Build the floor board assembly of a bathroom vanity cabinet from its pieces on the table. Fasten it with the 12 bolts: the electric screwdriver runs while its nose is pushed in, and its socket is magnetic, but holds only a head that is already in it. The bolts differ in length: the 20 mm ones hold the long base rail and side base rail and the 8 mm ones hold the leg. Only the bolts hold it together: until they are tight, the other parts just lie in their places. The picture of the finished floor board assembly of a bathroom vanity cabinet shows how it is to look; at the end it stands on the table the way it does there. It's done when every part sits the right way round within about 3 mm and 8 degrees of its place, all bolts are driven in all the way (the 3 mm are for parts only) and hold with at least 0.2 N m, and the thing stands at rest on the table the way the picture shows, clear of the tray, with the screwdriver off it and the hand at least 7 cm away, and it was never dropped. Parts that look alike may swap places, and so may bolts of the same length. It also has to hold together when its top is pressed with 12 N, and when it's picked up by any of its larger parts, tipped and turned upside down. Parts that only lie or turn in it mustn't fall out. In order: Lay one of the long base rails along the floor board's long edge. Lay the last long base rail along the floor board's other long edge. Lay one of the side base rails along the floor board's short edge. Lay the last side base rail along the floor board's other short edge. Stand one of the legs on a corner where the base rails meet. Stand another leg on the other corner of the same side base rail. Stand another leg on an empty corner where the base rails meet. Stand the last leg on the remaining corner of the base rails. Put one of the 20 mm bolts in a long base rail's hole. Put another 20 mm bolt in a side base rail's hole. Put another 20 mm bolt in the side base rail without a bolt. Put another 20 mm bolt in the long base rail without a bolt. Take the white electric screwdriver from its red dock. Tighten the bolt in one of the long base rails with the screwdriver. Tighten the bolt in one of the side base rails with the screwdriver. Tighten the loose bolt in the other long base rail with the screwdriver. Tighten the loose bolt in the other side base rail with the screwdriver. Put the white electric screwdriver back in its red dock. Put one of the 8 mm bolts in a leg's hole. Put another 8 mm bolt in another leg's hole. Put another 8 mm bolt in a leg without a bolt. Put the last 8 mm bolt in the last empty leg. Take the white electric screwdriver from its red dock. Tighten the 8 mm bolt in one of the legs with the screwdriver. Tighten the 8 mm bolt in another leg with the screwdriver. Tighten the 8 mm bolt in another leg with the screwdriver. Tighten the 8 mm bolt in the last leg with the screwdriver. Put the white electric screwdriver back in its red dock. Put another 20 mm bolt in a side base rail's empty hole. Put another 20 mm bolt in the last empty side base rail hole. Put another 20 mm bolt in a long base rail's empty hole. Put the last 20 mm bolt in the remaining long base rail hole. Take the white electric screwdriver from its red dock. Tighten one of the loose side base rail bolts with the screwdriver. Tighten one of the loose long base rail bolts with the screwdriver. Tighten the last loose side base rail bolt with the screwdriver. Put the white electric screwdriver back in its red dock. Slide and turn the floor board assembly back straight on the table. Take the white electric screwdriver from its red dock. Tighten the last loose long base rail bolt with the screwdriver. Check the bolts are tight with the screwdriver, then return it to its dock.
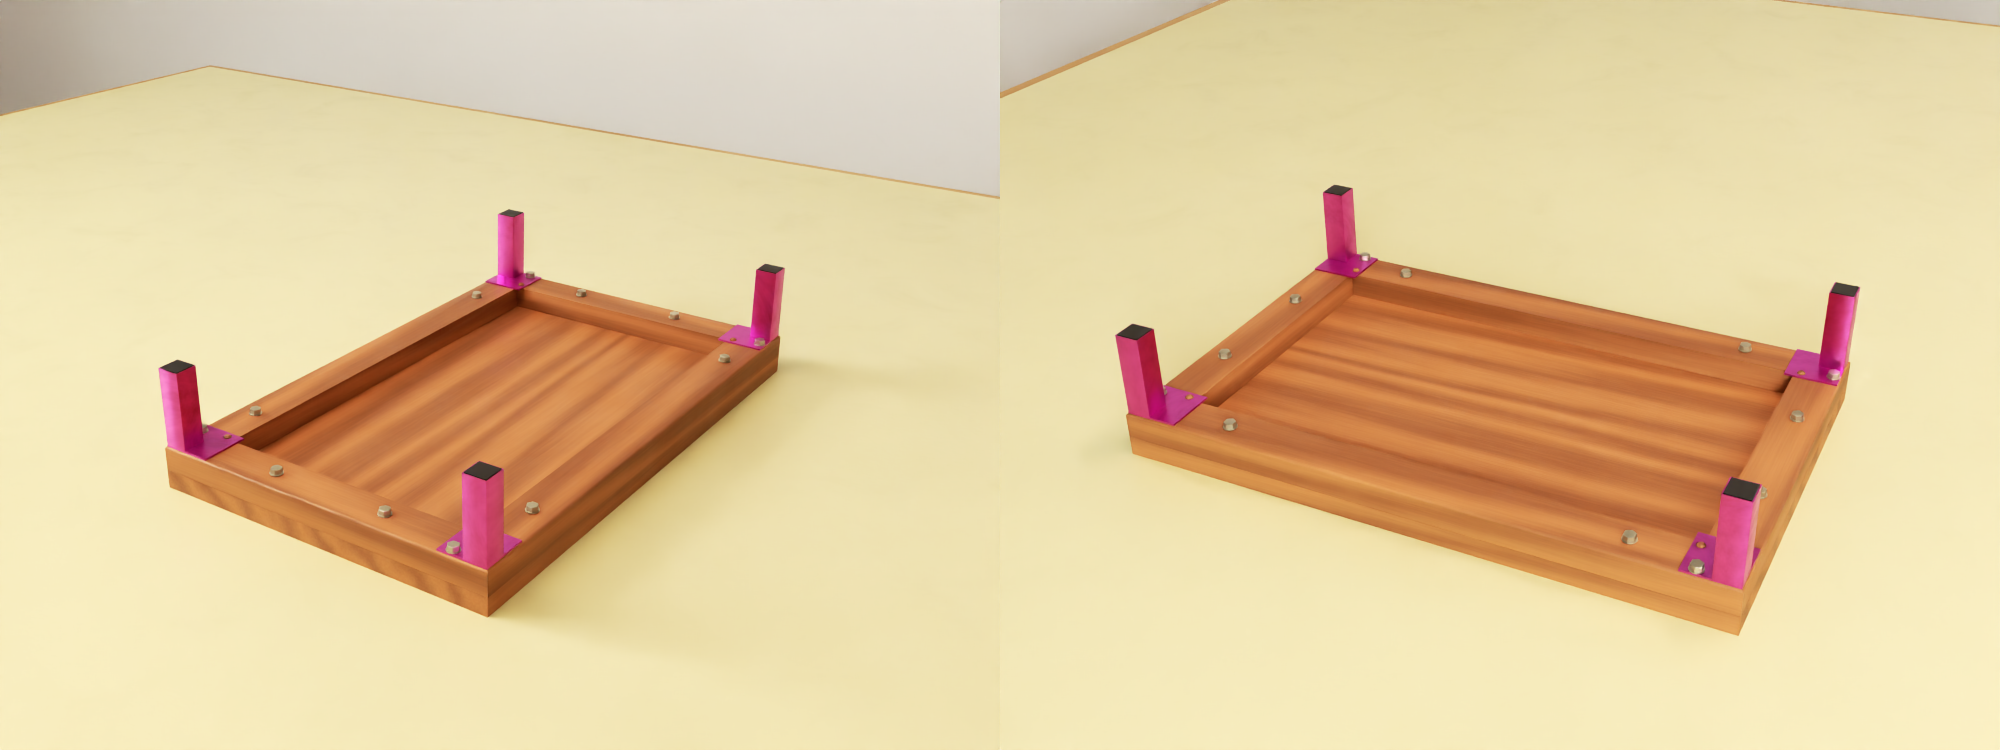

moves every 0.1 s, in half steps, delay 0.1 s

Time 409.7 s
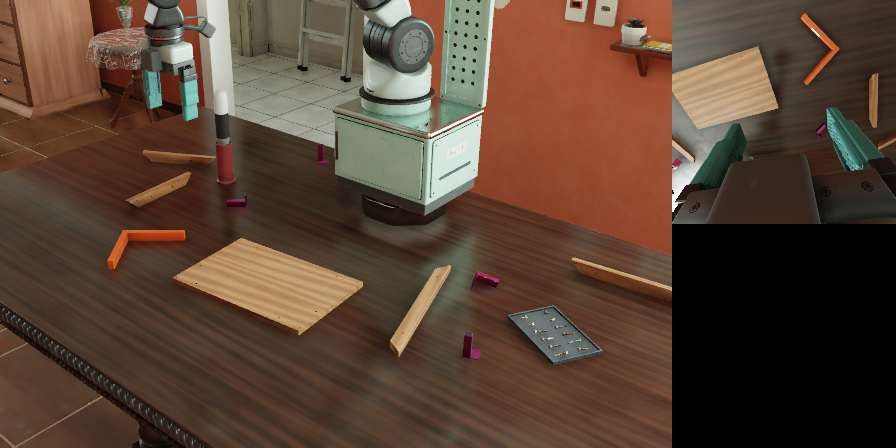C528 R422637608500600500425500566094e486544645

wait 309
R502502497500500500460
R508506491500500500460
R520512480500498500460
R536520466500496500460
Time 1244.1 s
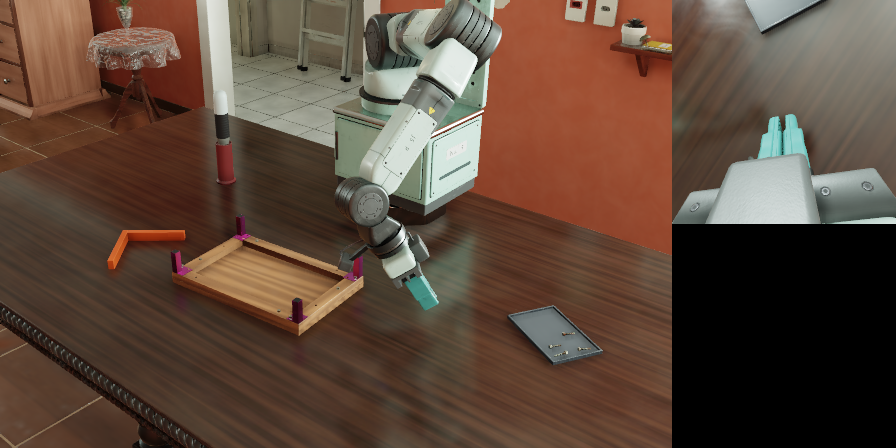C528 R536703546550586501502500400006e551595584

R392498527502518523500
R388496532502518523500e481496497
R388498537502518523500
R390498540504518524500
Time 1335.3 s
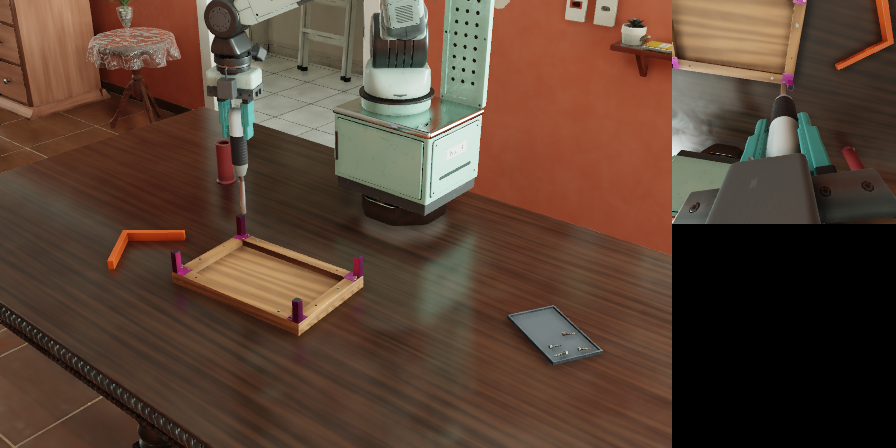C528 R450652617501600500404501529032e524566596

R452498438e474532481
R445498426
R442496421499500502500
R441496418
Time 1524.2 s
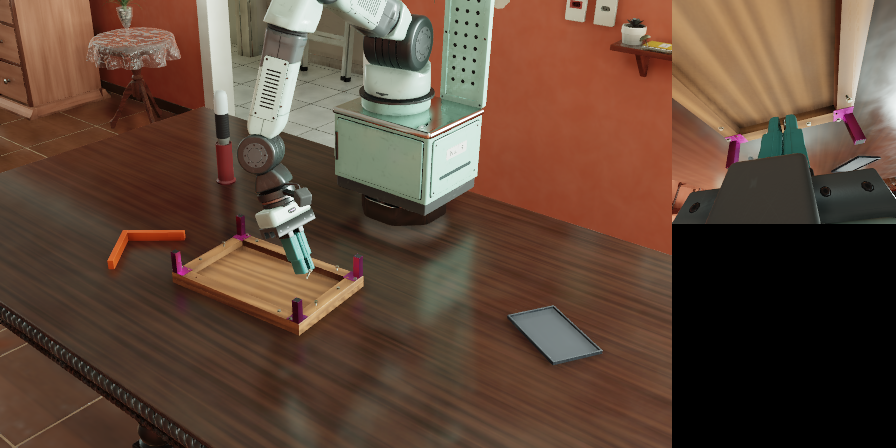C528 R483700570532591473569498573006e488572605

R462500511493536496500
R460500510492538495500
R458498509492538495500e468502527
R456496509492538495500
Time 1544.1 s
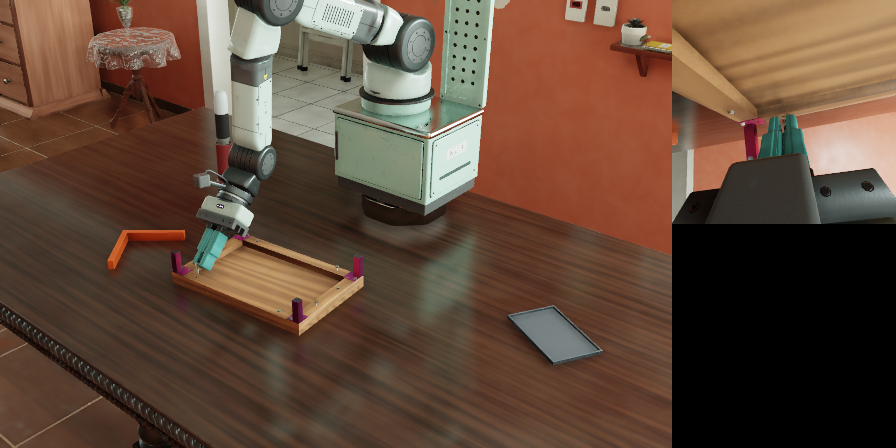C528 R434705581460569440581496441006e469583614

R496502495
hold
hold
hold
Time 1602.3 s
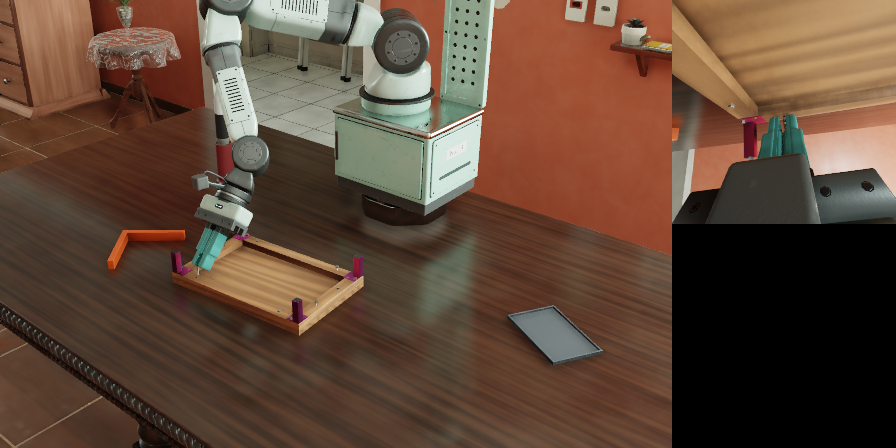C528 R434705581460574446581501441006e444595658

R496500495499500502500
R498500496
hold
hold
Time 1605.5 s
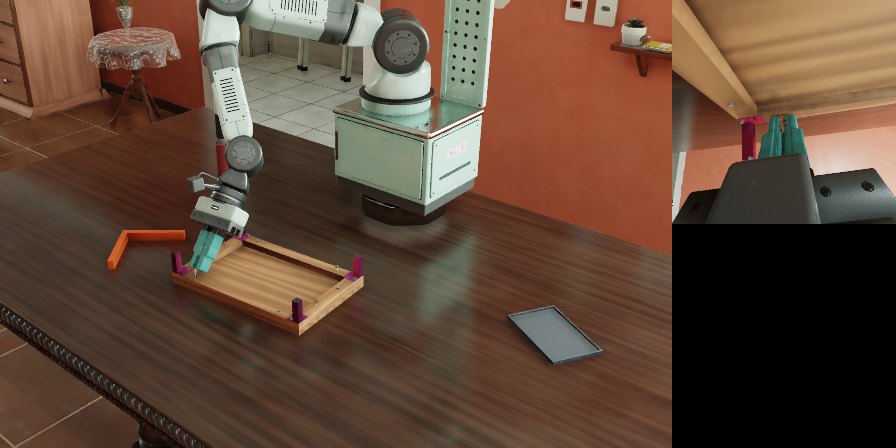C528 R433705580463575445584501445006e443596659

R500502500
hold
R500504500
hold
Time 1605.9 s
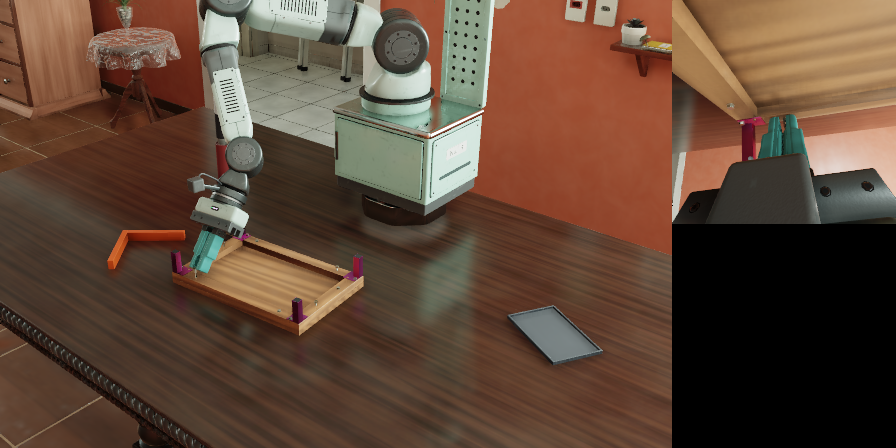C528 R433705580463575445584501445006e443596659

hold
R500502500
hold
R500504500
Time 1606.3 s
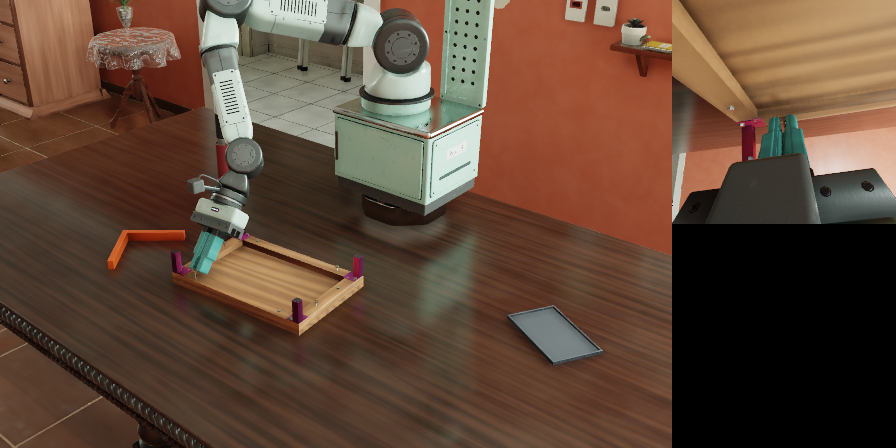C528 R433706580463575445584501445006e443597659

hold
hold
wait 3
R500502500
Re489530536
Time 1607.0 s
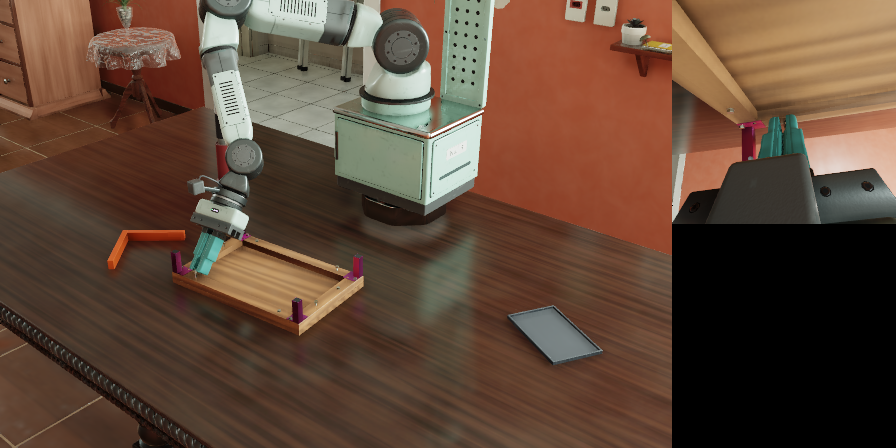C528 R433706580463575445584501445006e443597659

hold
hold
R500498500
hold
hold
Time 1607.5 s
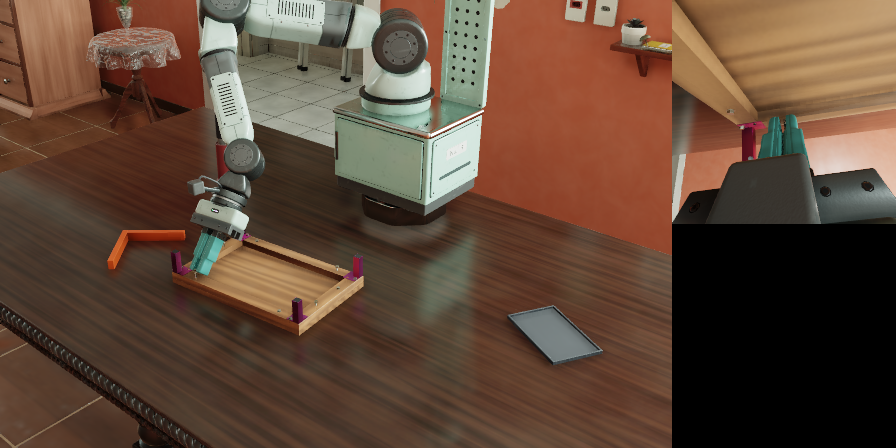C528 R433707580463575445584501445006e442601664

hold
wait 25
R500500500500500500505
hold
hold
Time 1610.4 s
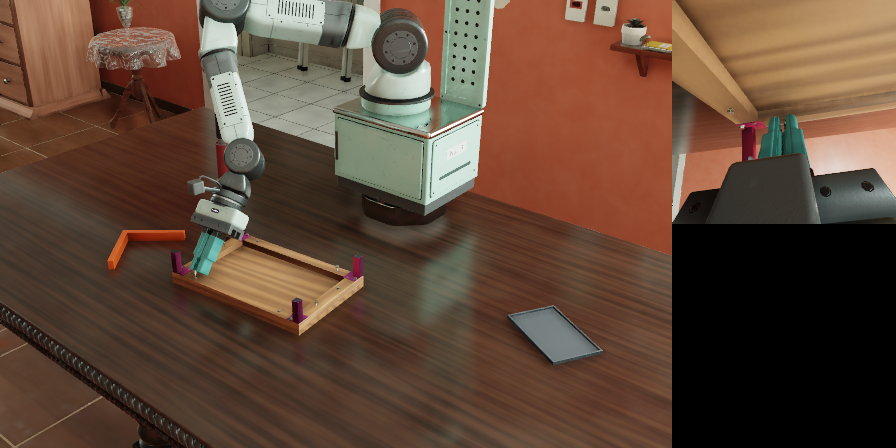C528 R433707580463575445584501445011e442601664

hold
hold
hold
hold
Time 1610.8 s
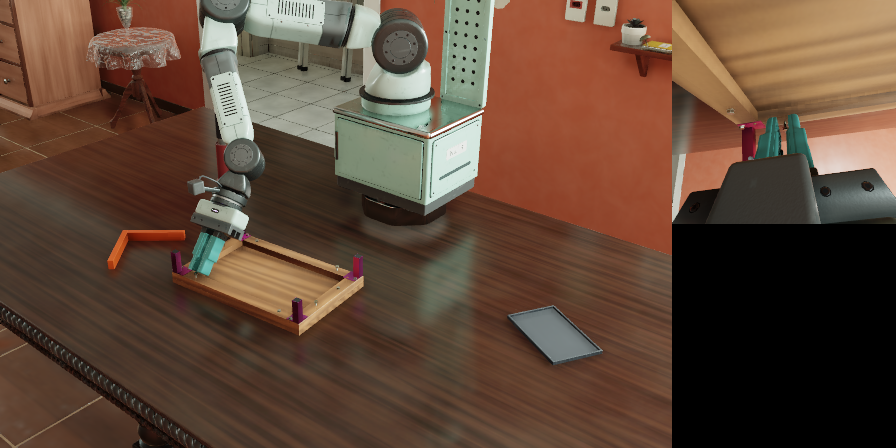C528 R433707580463575445584501445011e442601664

hold
hold
hold
hold
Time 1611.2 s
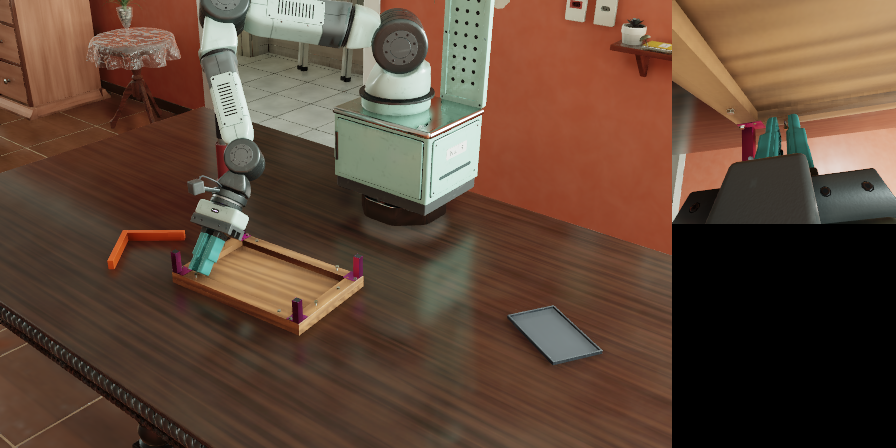C528 R433707580463575445584501445011e442601664

hold
hold
hold
hold
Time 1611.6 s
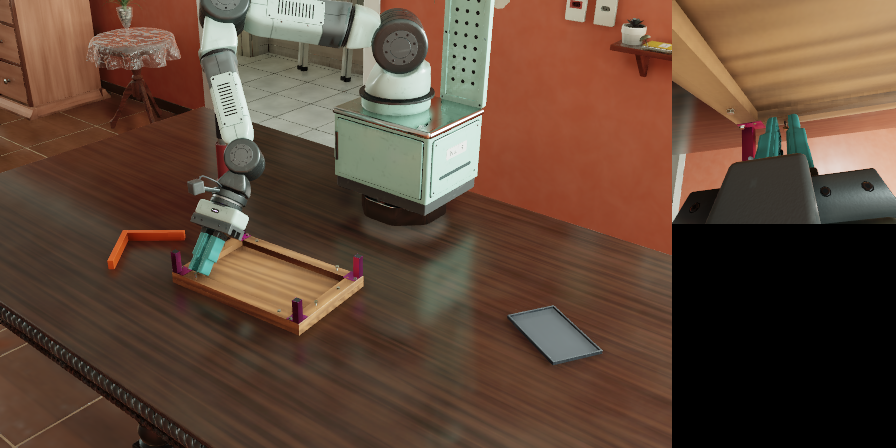C528 R433707580463575445584501445011e442601664

hold
hold
hold
hold
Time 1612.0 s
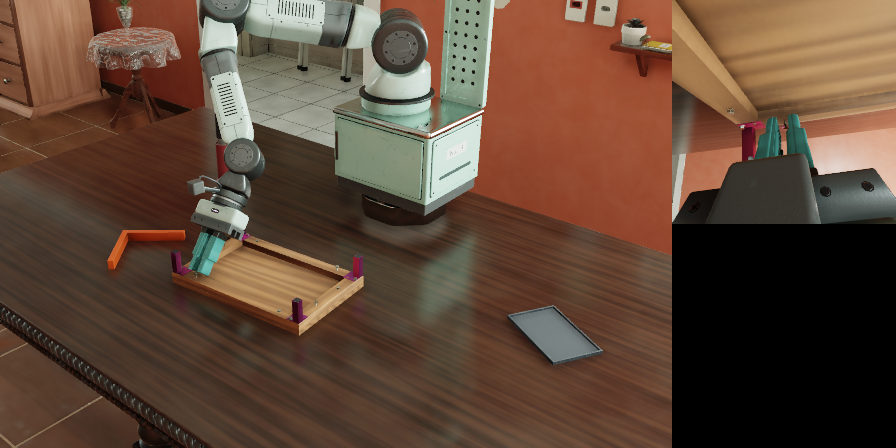C528 R433707580463575445584501445011e442601664

hold
hold
hold
hold
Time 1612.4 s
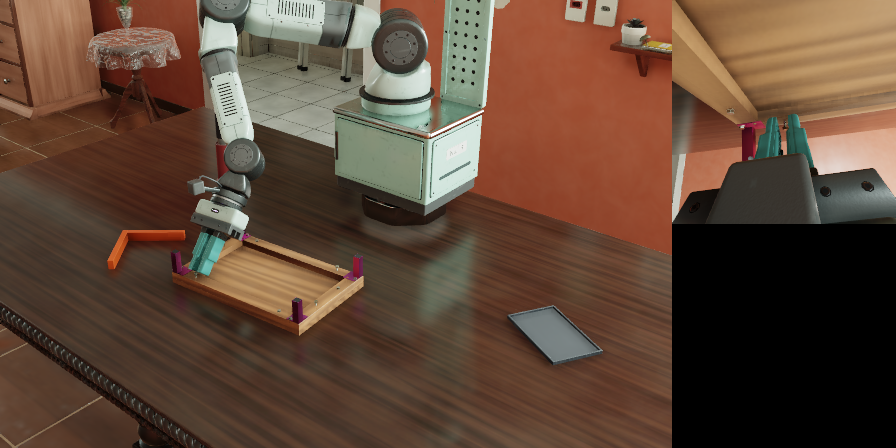C528 R433707580463575445584501445011e442601664

hold
hold
R501494503
R501488503
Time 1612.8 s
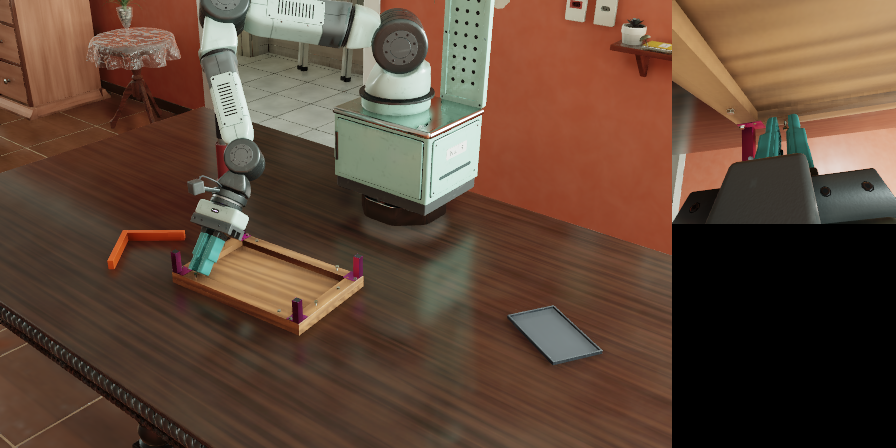C528 R433707580463575445584501445011e442601664

R502476508501498498500
R502466516501494498539
R503458535504490498500
R504456555508484495500
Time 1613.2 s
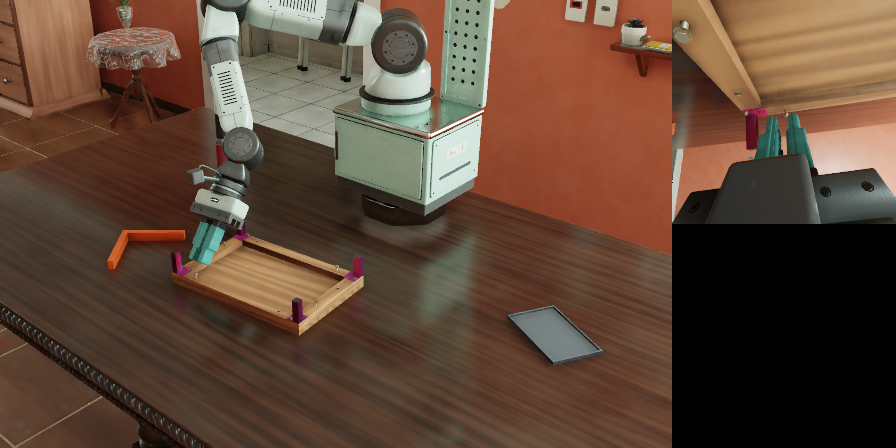C528 R433701582465576445585500447012e443596666

R502454578512478493500
R499454590514474493500
R497456596516472494500
R497458596516470494500
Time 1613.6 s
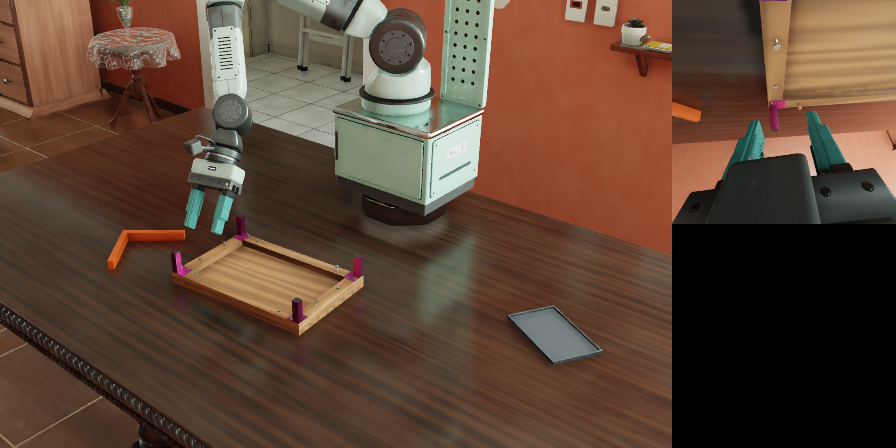C528 R433691598477581447592501461050e449580676

R499460597516470494500
R501458601518470495500
R499458600518470495500
R498456602518470498500
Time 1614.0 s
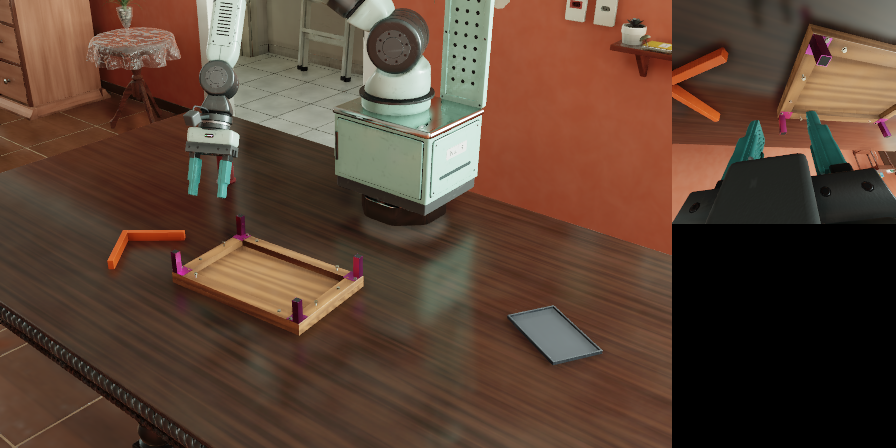C528 R434683619491588453598501482050e459564684

R497456603518468498500
R500458603517470499500e547460526
R499458604517470499500
R498458602519470500500
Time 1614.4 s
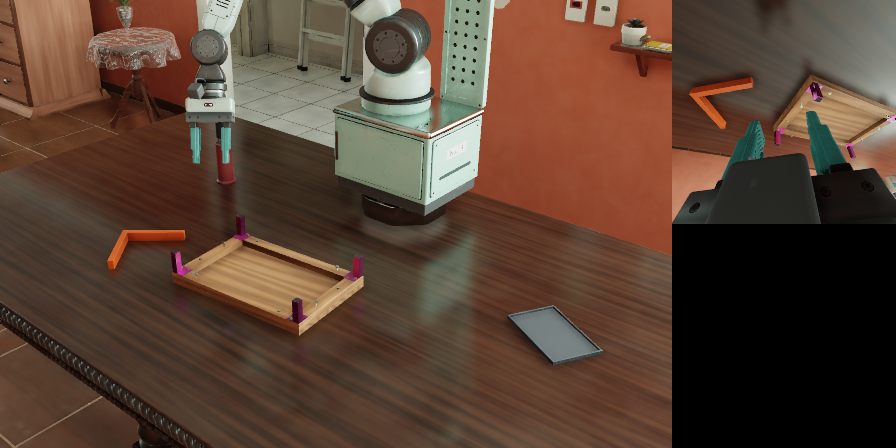C528 R434674640500593463600501503050e470554689

R495454602518470502500
R494454601518470502500
R495456599517470504500e538478518
R497458600517470504500
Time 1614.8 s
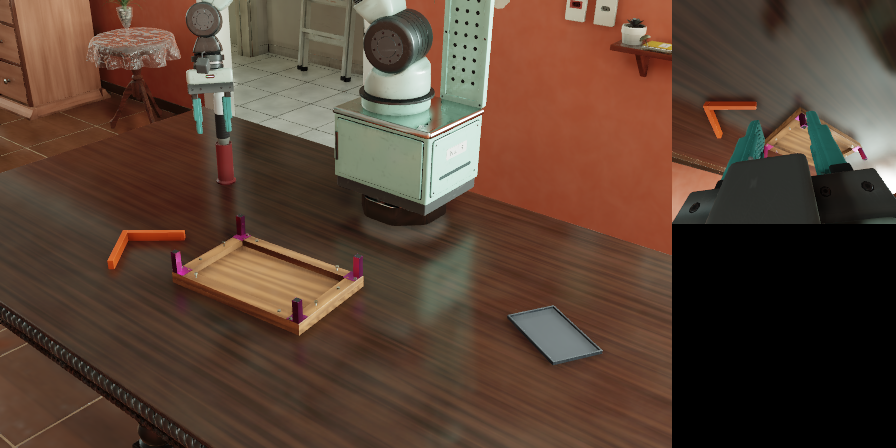C528 R433664661506597476597501525050e479547692

R498458599516470505500
R495456602517470506500
R495456599517470506500
R493458598516472508500
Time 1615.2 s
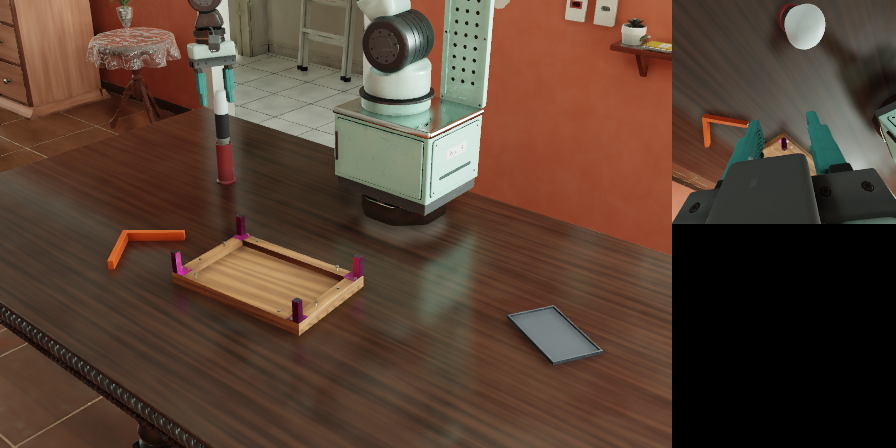C528 R432655682505599488590501545050e488543695

R494468589514474507500
R494478579513476506500e522496517
R496494557508482505500
R498506537505490503500
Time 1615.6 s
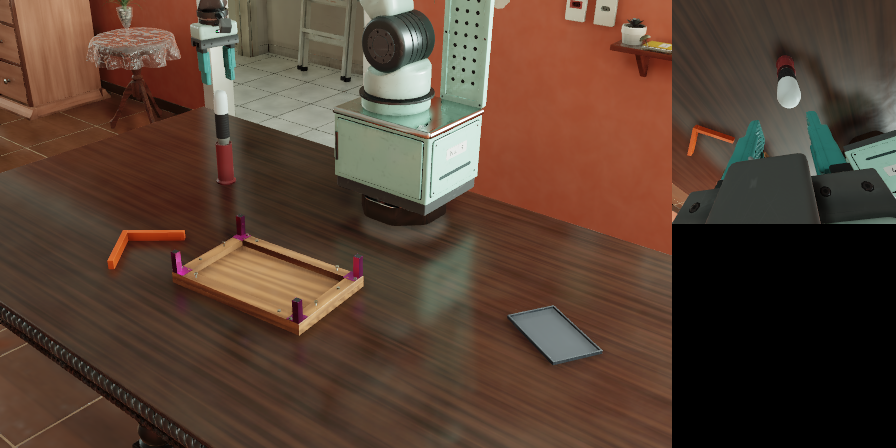C528 R431649699501600498580500560050e494540698

R500514519503496502500
R499516509502498501500
hold
R500504500
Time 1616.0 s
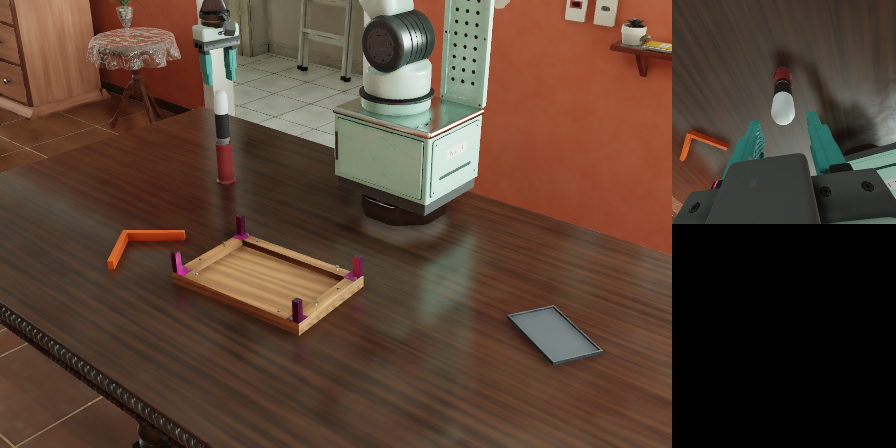C528 R431652703500600500578500563050e494541700

hold
hold
hold
hold
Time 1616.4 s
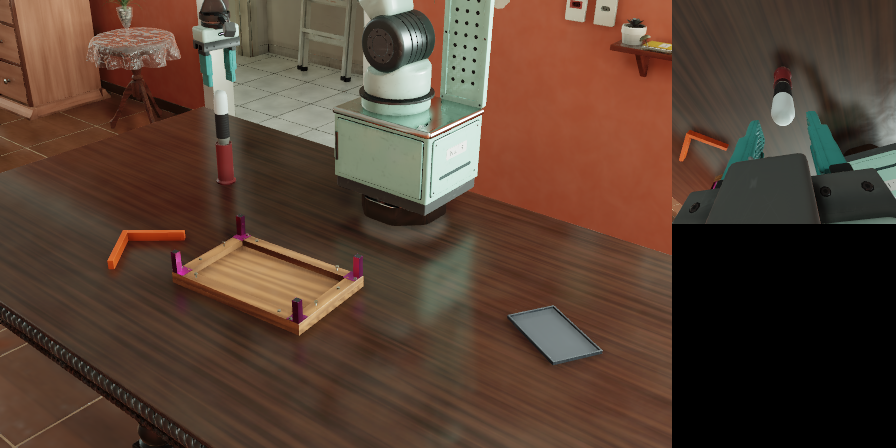C528 R431652703500600500578500563050e493541700

hold
hold
hold
hold
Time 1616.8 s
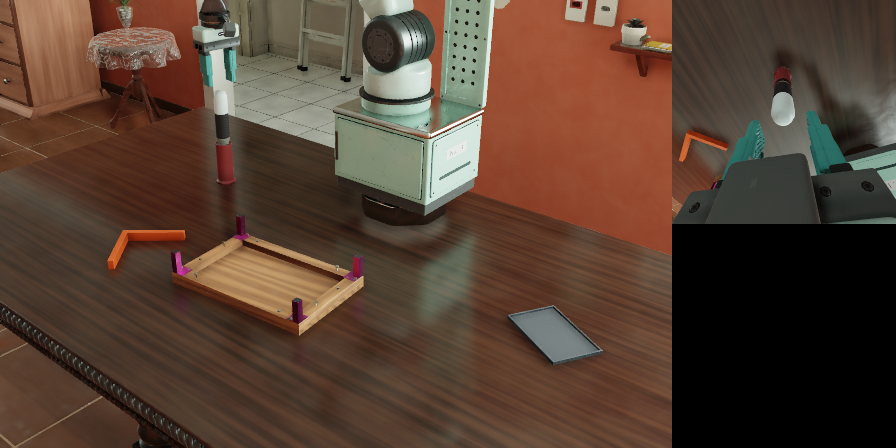C528 R431652703500600500578500563050e493541700

hold
hold
hold
hold
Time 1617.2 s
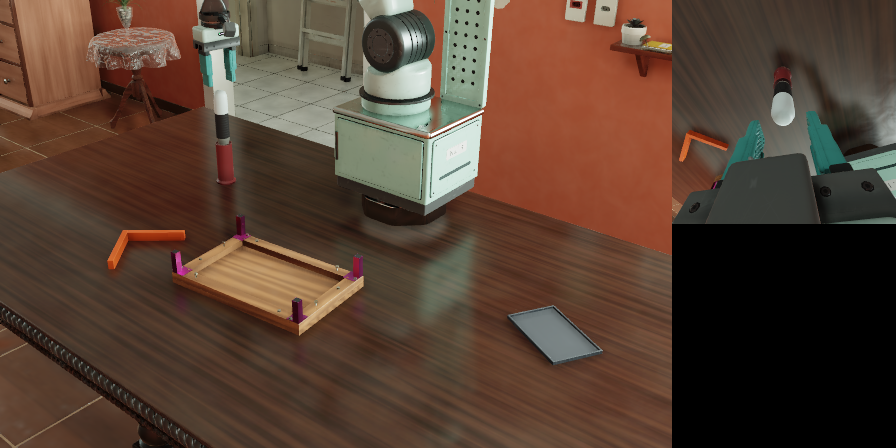C528 R431652703500600500578500563050e493541700

hold
R500506500
R500514500
R501526498
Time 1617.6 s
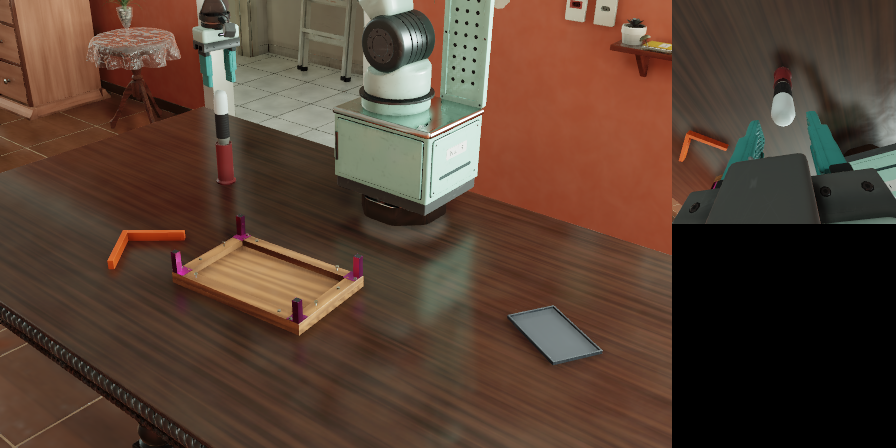C528 R431653703500600500578500563050e493542700

R501538498
R501550496
R498554496
R498552499
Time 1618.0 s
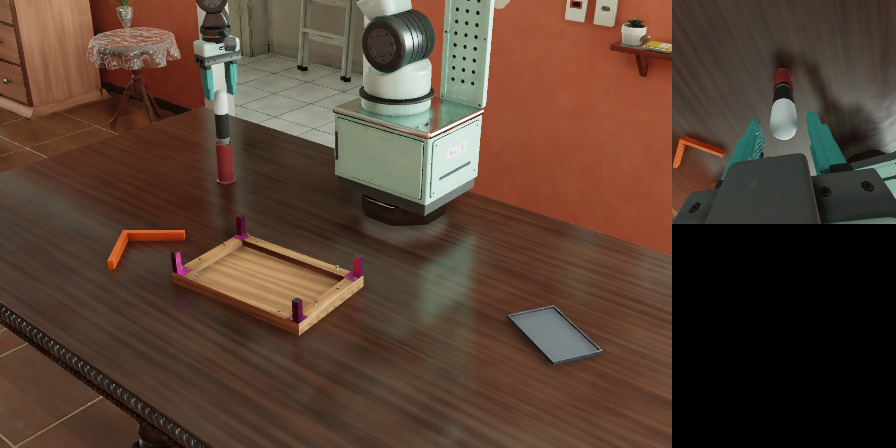C528 R431661702500600500578500563050e489544701

R498546499
R498534499
R501526498
R500516500
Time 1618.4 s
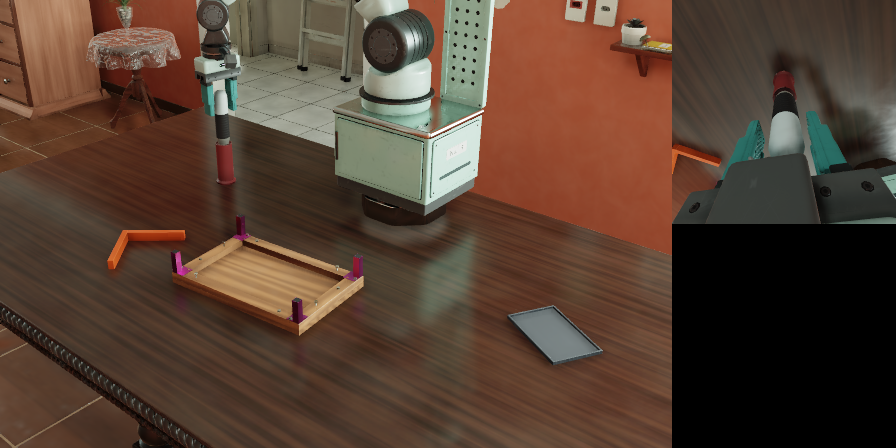C528 R431670702500600500578500563050e483549703

R502510501
hold
hold
R500500500500500500460
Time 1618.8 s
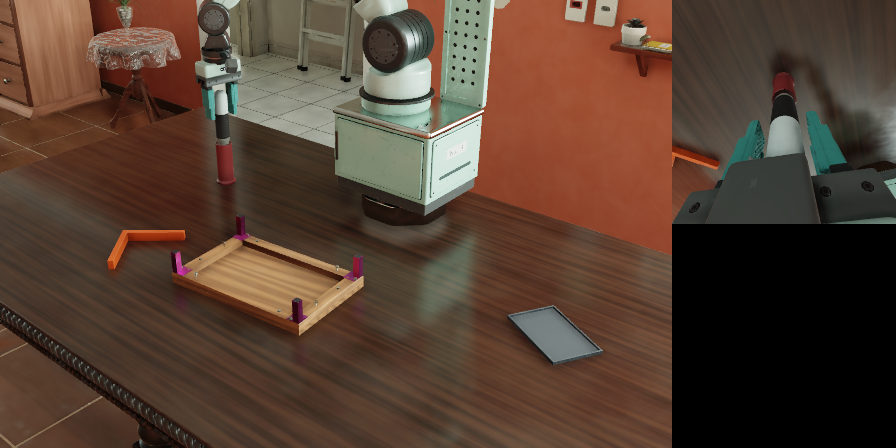C528 R431672702500600500578500563050e482550703

R500500500500500500460
R500500500500500500460e503502507
R500500500500500500464
R498500499
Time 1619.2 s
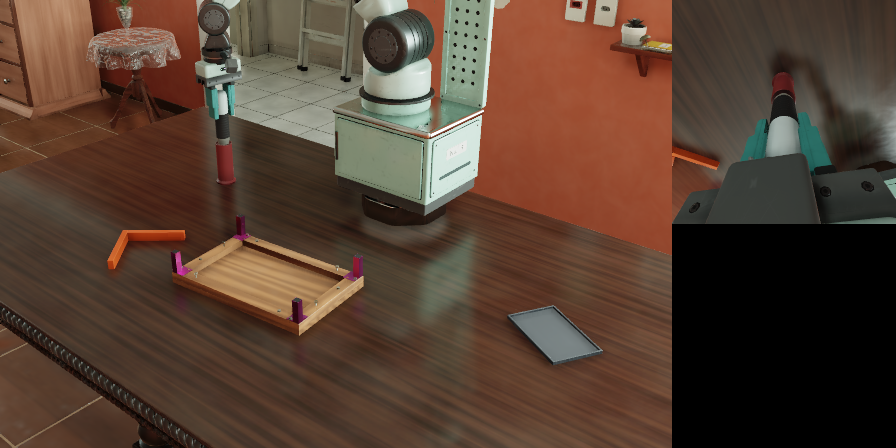C528 R431672702500600500578500563032e482550704

hold
hold
hold
hold
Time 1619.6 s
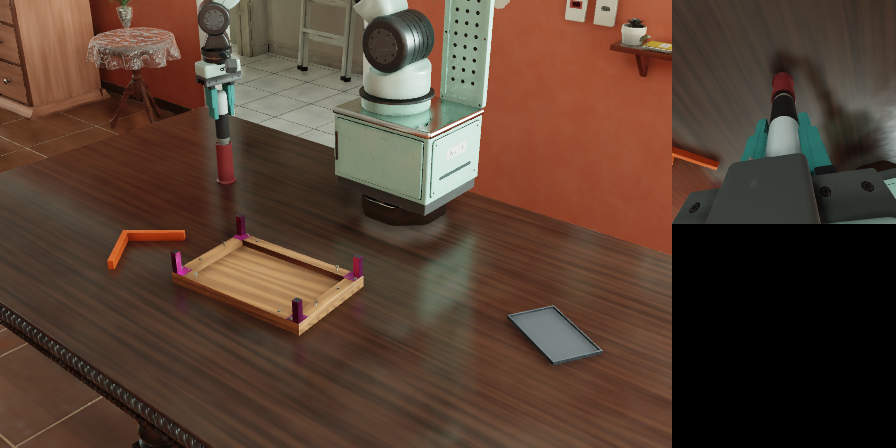C528 R431672702501600500578499563032e482550704

hold
hold
hold
hold
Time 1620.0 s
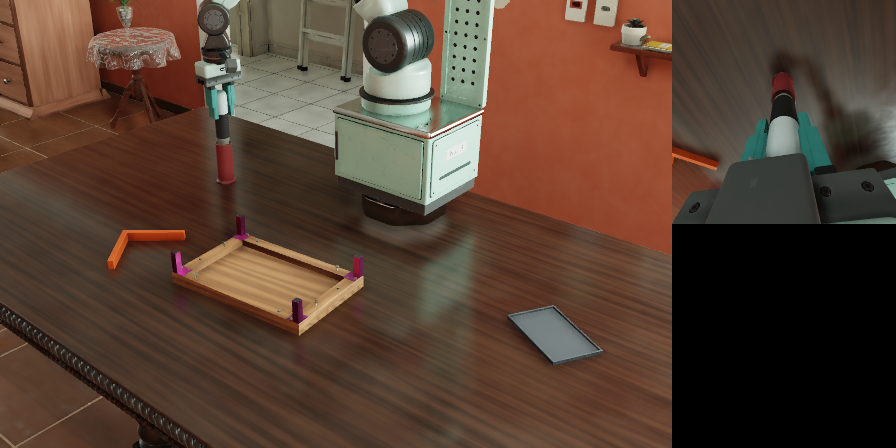C528 R431672702501600500578499563032e482550704

hold
hold
hold
hold
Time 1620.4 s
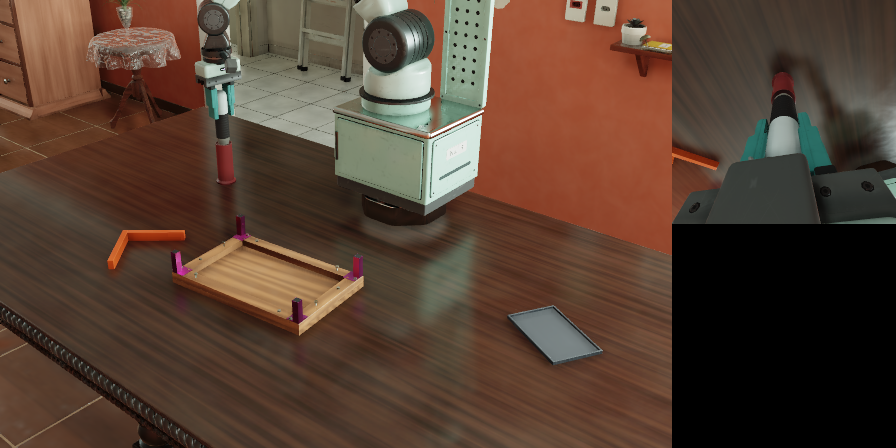C528 R431672702501600500578499563032e482550704

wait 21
R498498499
R500494500
R500488500
R499476502
R499460502
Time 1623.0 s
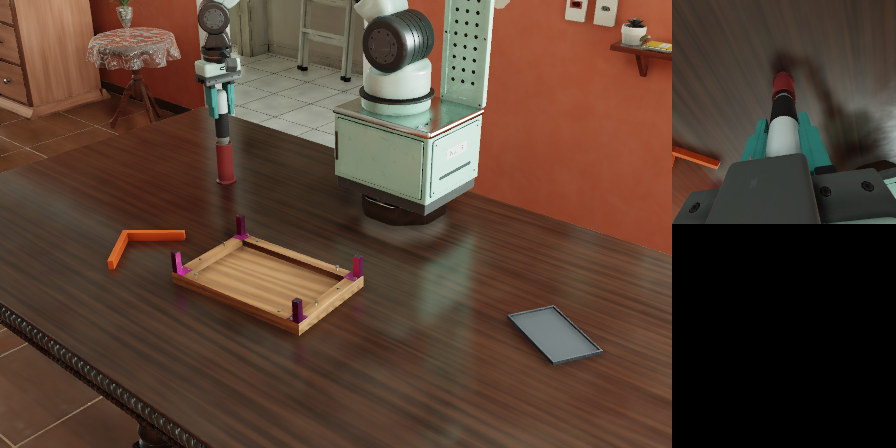C528 R431671702500600500578500563032e483550704

R499440502
R499424502
R500416500
R501414496
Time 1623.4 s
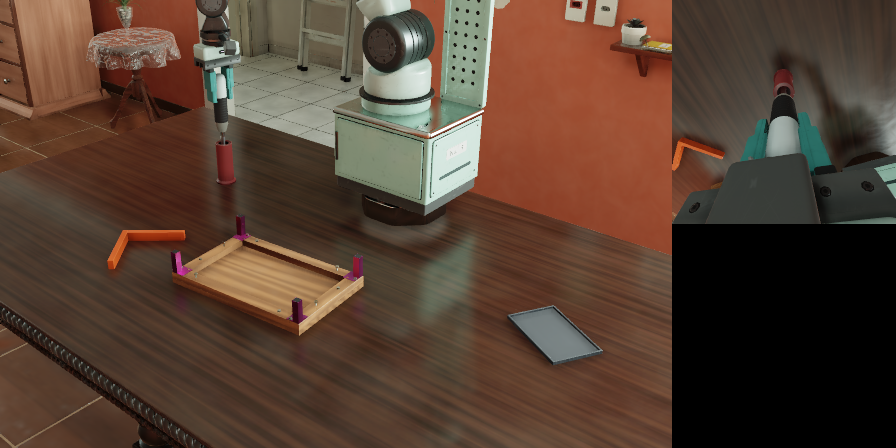C528 R431660703500600500578500563032e489544702

R502418487e543472478
R502428475500496500500
R506452458500492500500
R507476438500490500500
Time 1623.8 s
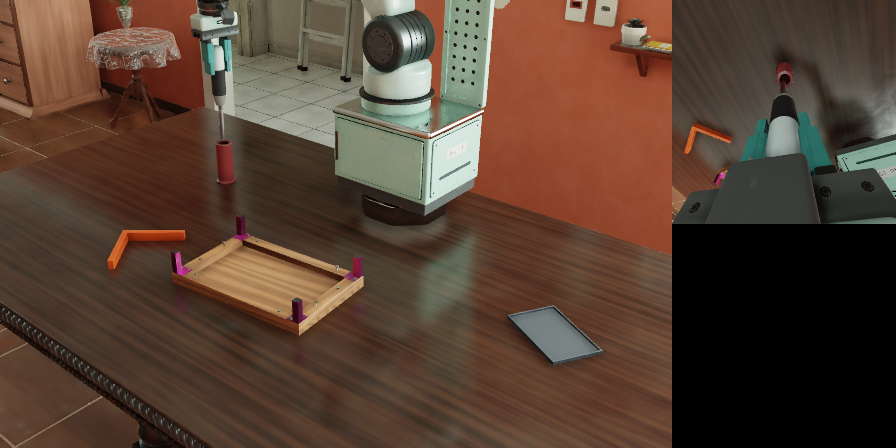C528 R431643700500600500577500564032e498538696

R509500417500486500500
R507512405500484500500
R509520398500484500500
R510520394500484500500
